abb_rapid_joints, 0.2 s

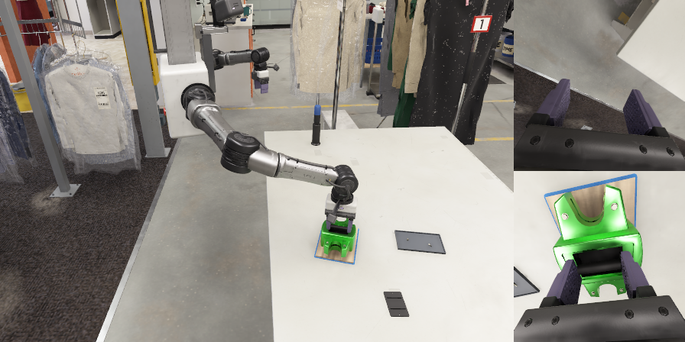R joints 81 82 -99 74 94 -72 111, 425 -677 80, 0 0 -100, -87 49 0, 56. L joints 68 71 -60 126 90 -102 63, 401 341 222, 0 0 -100, 17 -98 0, 74. Torso joints 270. Base. Camera -33 -1605 878, 17 85 -50, 98 -22 -3
T_ROB_R: MoveAbsJ [81.2,81.8,-99.5,73.8,94.2,-72.3,110.9], vmax, fine, tool0;
T_ROB_R: g_MoveTo 55.6;
T_ROB_L: MoveAbsJ [68.5,70.7,-60.0,126.0,90.1,-101.7,63.5], vmax, fine, tool0;
T_ROB_L: g_MoveTo 73.6;
Set_torso [270.4];
Set_base [0.0,0.0,0.0];

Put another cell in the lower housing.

T_ROB_R: MoveAbsJ [81.0,81.7,-99.5,73.7,94.2,-72.0,110.9], vmax, fine, tool0;
T_ROB_R: g_MoveTo 49.7;
Set_base [0.2,0.0,0.0];
